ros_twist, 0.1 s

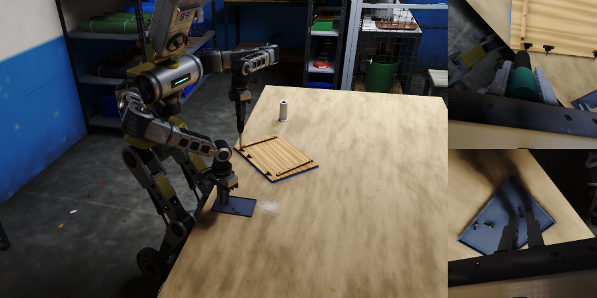R 460 -212 15, 0 0 -100, -98 20 0, 14. L 310 128 176, -1 1 -100, 83 -55 -1, 36. Base. Camera 1139 -1091 888, -52 69 -51, 81 59 -4

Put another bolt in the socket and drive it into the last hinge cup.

right_twist: {linear: {x: -0.004, y: -0.001, z: 0.019}, angular: {x: 0.00, y: 0.00, z: 0.00}}
right_gripper: {position: 0.014}
left_twist: {linear: {x: 0.000, y: 0.000, z: 0.000}, angular: {x: 0.00, y: 0.00, z: 0.00}}
left_gripper: {position: 0.026}
cmd_vel: {linear: {x: 0.000, y: 0.000}, angular: {z: 0.00}}
